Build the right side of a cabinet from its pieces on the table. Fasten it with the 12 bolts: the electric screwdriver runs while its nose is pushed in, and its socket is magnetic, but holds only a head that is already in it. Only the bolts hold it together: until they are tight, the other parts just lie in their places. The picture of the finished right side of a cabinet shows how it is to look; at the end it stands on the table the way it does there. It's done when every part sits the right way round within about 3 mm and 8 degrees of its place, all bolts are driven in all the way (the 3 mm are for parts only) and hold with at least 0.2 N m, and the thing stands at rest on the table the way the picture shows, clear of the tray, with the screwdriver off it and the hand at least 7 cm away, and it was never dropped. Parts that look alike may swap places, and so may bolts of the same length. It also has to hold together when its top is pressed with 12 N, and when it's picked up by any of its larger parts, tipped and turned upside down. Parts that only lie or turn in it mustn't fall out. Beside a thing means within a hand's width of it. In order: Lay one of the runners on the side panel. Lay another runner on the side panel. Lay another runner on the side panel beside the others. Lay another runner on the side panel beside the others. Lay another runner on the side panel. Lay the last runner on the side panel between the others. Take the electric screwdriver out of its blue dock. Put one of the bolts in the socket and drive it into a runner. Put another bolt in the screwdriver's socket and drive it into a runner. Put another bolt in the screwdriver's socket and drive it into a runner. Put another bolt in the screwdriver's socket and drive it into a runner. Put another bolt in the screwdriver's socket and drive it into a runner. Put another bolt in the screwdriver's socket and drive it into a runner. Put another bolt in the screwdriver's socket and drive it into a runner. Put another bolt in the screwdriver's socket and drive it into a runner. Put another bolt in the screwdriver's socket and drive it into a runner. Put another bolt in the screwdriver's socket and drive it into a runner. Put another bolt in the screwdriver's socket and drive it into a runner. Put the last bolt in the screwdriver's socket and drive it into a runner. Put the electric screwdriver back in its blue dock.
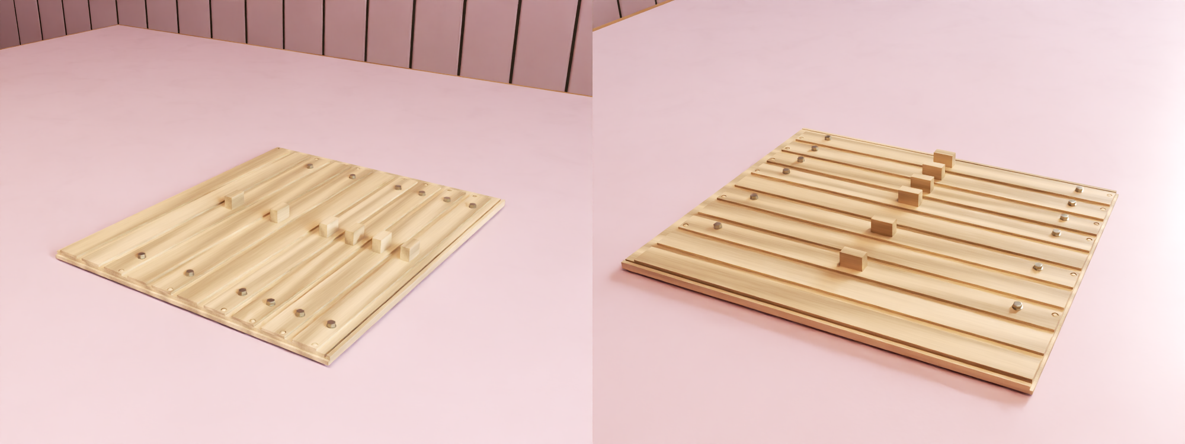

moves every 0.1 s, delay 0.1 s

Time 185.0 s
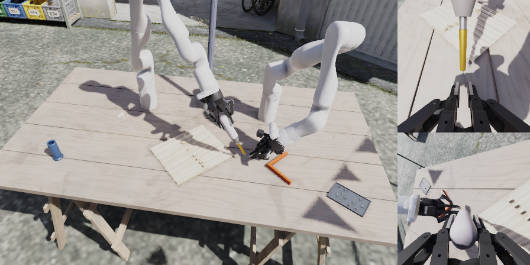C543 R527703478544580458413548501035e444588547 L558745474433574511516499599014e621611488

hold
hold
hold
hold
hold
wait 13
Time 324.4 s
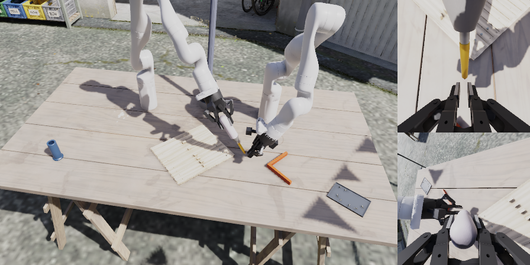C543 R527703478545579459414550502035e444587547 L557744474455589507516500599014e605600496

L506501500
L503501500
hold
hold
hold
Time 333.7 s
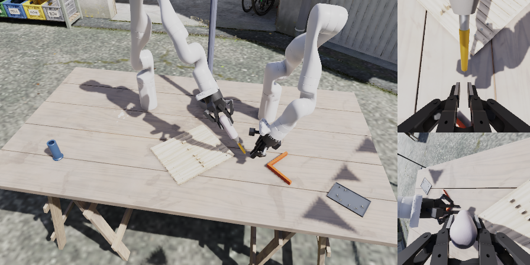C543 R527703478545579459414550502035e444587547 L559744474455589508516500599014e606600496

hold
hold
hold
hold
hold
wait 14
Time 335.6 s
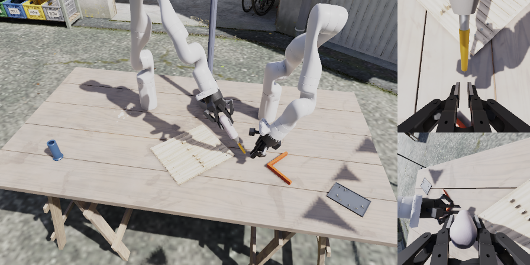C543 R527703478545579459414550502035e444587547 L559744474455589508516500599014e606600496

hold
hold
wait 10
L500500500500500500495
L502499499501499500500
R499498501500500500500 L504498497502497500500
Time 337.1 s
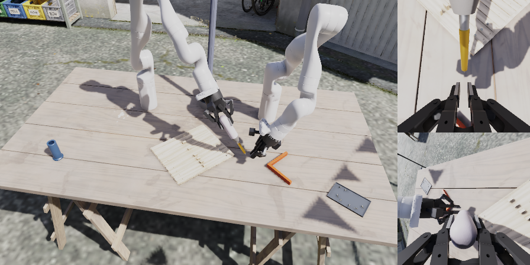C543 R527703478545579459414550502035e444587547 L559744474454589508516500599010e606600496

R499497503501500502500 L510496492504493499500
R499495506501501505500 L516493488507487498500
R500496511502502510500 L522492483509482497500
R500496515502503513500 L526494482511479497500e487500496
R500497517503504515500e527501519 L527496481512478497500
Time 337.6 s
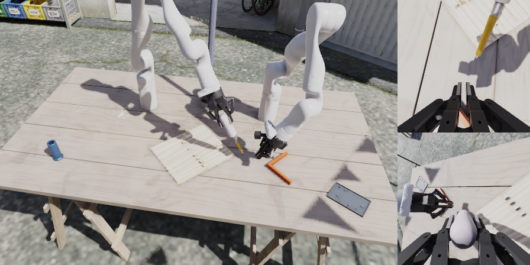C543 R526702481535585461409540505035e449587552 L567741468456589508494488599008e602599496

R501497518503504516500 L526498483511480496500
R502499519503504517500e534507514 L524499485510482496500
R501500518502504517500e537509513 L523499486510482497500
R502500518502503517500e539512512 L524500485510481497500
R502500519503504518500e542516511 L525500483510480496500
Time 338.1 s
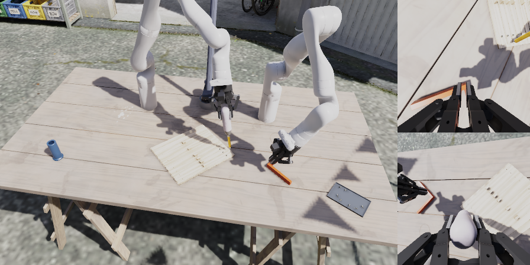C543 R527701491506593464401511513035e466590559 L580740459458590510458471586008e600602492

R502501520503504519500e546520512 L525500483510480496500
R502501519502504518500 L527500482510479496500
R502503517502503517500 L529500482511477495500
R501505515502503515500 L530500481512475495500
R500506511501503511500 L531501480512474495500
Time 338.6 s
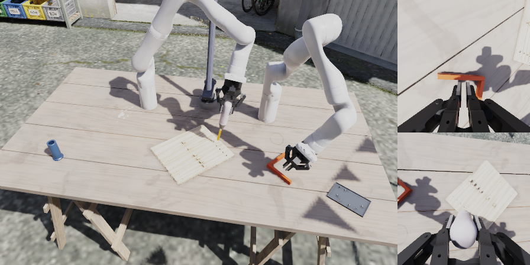C543 R528702500475592470404480519035e486601562 L594739450461591511427462556008e600607485

R500505507500502507500 L532502479512474495500
R500504503501501505500 L532502479512474495500
R500503502e508506502 L531503479511475494500
L531504480511475494500
L531504480510475495500e504525480
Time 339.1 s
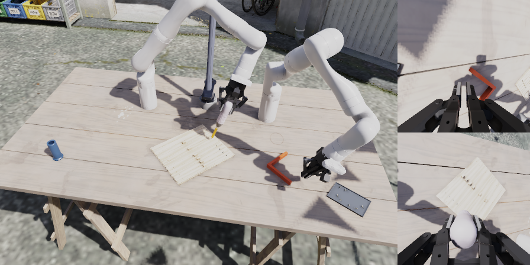C543 R528705503465589472407470521035e492605563 L611740439464593513407463507008e602618475

L534504481510475495500
L533504481510476495500
L531504481510477494500
L529504481509477494500
L527503481508478495500
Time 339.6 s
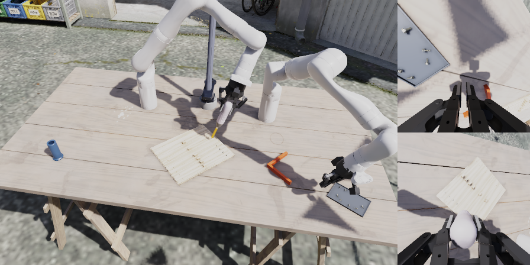C543 R528705503465589472407470521035e492605563 L628742429468593516411476460008e607632466

R500499500 L528503483508478495500
L527504484508479495500
L525505484507479495500
R500499500500500501500 L525508485507480495500
L523510486507482495500
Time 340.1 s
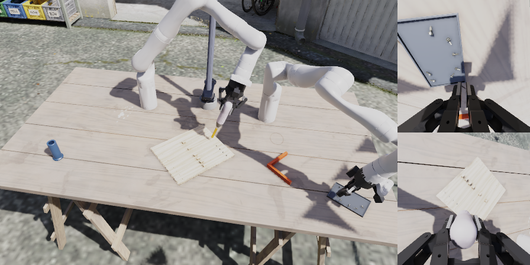C543 R528705503465589472407470521035e492605563 L642744420470594517433492426008e617647461

L516511490505487497500
L509509493502492498500
L505506497500496499500
L501504499
hold
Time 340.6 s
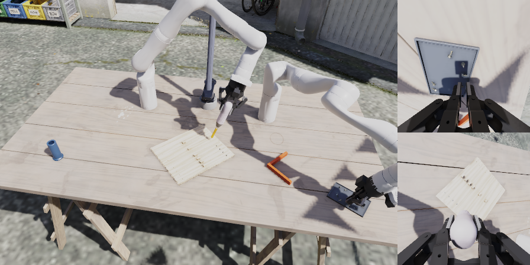C543 R528705503464589472407470521035e492605563 L648748416471594518447500415008e622654459

hold
hold
hold
hold
hold
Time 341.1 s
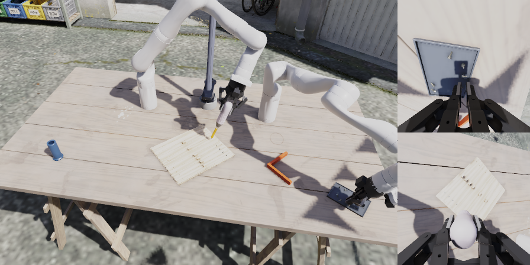C543 R528705503464589472407470521035e492605563 L648749416471594518447499415008e622654459

hold
hold
hold
hold
hold
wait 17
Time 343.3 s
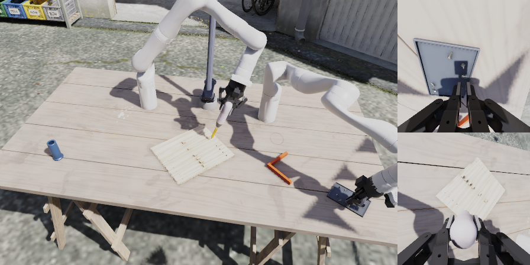C543 R528705503464589472407470521035e492605563 L648749416471594518447500415008e622654459

hold
hold
hold
hold
hold
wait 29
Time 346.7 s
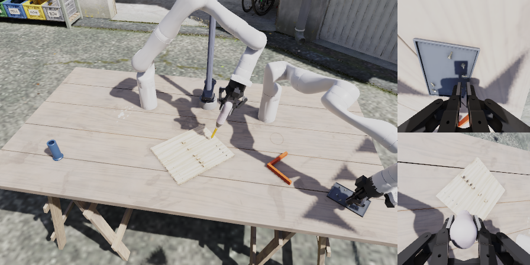C543 R528705503464589472407470521035e492605563 L648749416471594518447500415008e622654459

hold
hold
hold
hold
hold
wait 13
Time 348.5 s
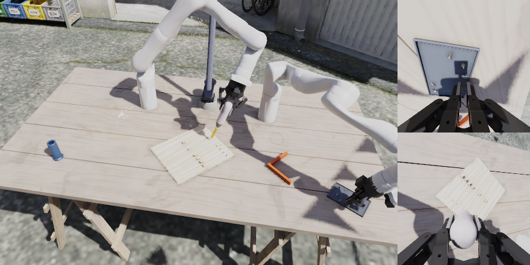C543 R528705503464589472407470521035e492605563 L648749416471594518447500415008e622654459

hold
hold
hold
hold
hold
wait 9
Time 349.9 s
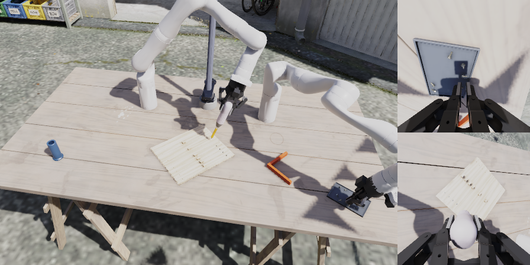C543 R528705503464589472407470521035e492605563 L648749416471594518447500415008e622654459

hold
hold
hold
hold
hold
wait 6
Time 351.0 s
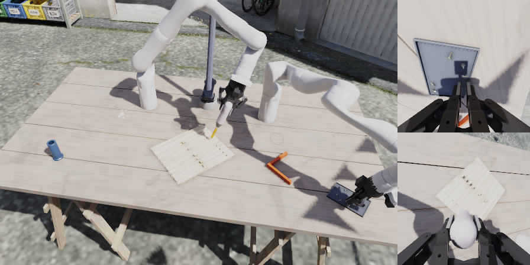C543 R528705503464589472407470521035e492605563 L648749416471594518447500415008e622654459

hold
hold
hold
hold
hold
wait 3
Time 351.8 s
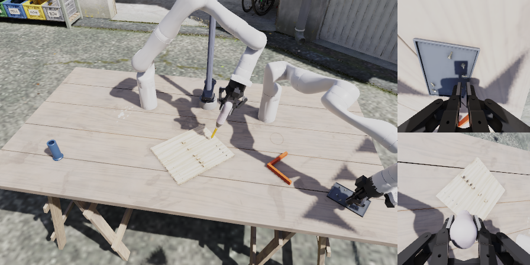C543 R528705503464589472407470521035e492605563 L648749416471594518447500415008e622654459

hold
hold
hold
hold
hold
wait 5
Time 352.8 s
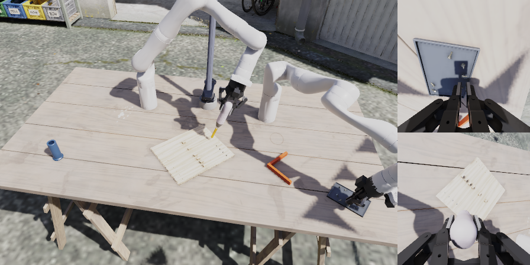C543 R528705503464589472407470521035e492605563 L648749416471594518447500415008e622654459

hold
hold
hold
hold
hold
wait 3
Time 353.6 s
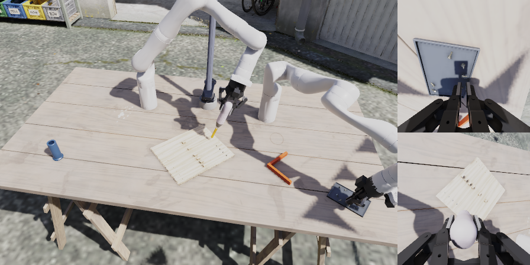C543 R528705503464589472407470521035e492605563 L648749416471594518447500415008e622654459

R499501502 L502500499
R498504503 L504501498500499500500
R498505504 L508503496501497500500
R498504503 L511504494501496500500
R498503502 L511505494500496500500
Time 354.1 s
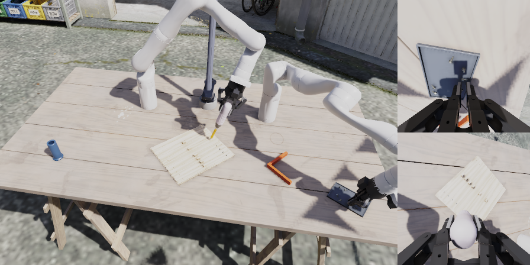C543 R527707504464589472407470521035e492605563 L651749414471594518449501414008e626659460

R499502500 L508506495
R501501499 L503507497
R500501499 L502507499
R500501499 L501504500
R501500499 L500503500
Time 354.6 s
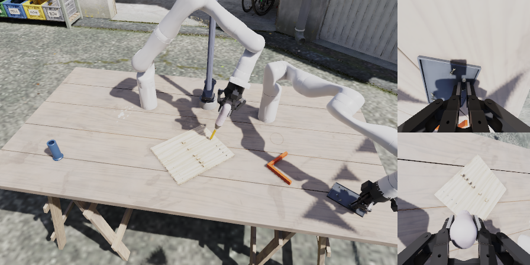C543 R527708504465589472407470521035e492605563 L653752413471594517451500413008e629663460

R501500500 L499502500
R500500501499500499500
R496499501499500496500
R492497501499500494500
R487496502498500491500
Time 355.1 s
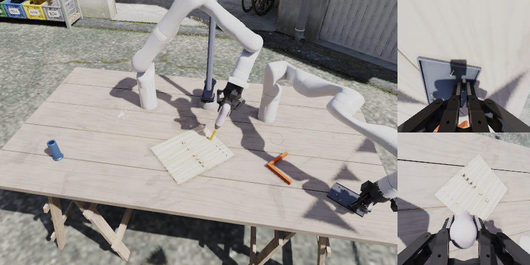C543 R525708504468590471406474521035e488602564 L653752413471594516451500413008e629662460

R484497504497500489500
R481497505497500487500
R480497505497500487500
R482498504498500489500
R486499503499500491500
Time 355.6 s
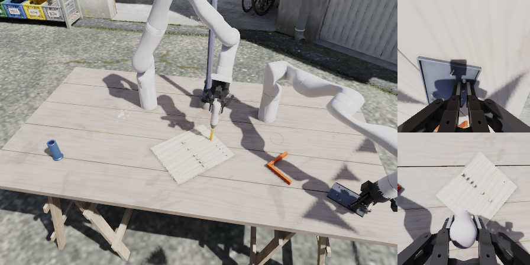C543 R515707506487593466402495521035e469590569 L653752413471594516451500413008e629662460

R490500502499500494500
R494501502499500496500
hold
hold
hold
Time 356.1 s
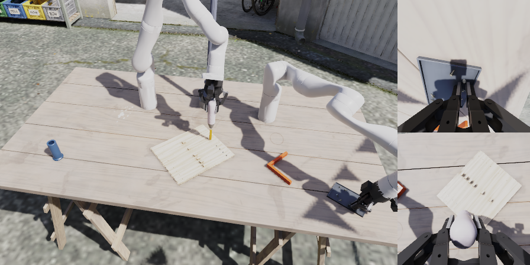C543 R512707507493593465402500521035e463588570 L653752413471594516451500413008e629662460

hold
hold
hold
hold
hold
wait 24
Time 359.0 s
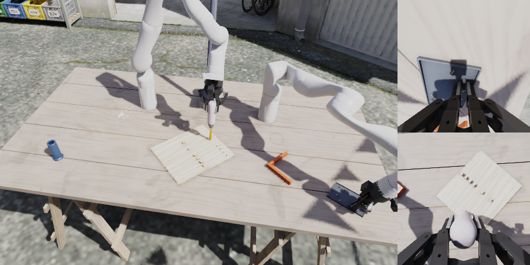C543 R512707507493593465402500521035e463588570 L653752413471594516451500413008e629662460

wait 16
L499502500500500500495
R500503499
R500505499 L499502500500500500493
R500506499
R500505500
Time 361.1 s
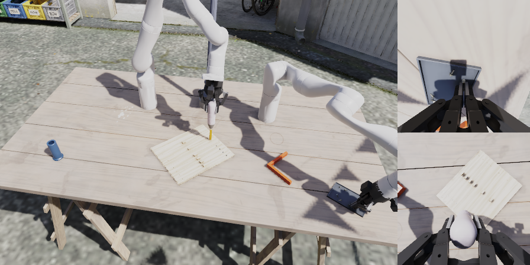C543 R512708507493594465402500521035e464588570 L653753413471594516451500413002e629662460

R500505500
hold
L500500500
L500498500
R500505500 L500494500
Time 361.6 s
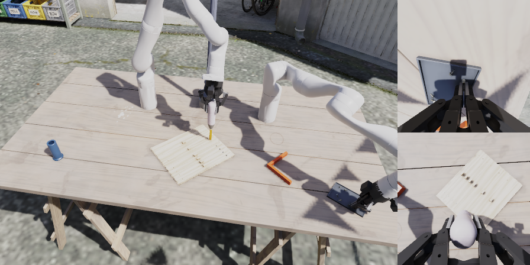C543 R512708507493594465402500521035e464588570 L653752413471594516451500413002e629662460

L500489500
R500506500 L500486500
L500486500
L500489500
R499505499 L500492500
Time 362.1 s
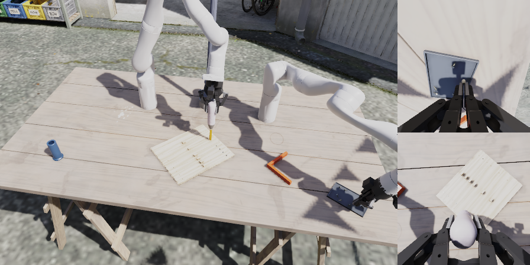C543 R512708507493593465402500521035e464588570 L653746413471594516451500413002e629659461

hold
L500499500
R500506500
L500500500
hold
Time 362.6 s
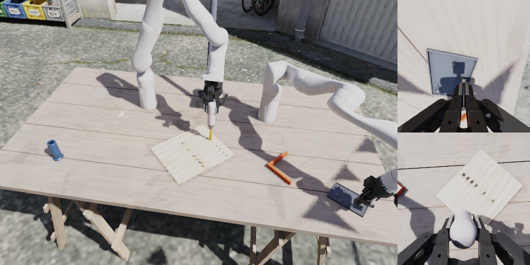C543 R512708507493594466402500521035e464588570 L653745413471594516451500413002e629659461

hold
hold
hold
hold
hold
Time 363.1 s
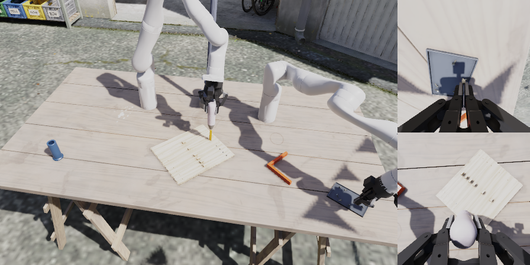C543 R512709507493594465402500521035e464588570 L653745413471594516451500413002e629659461

hold
hold
hold
hold
hold
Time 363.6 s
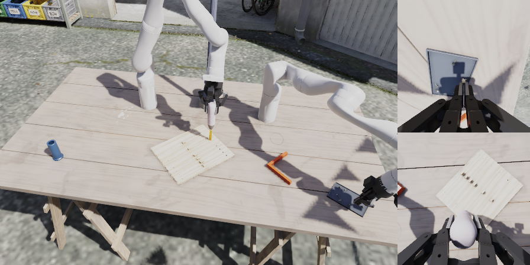C543 R512709507493594465402500521035e464588570 L653745413471594516451500413002e629659461

hold
hold
hold
hold
hold
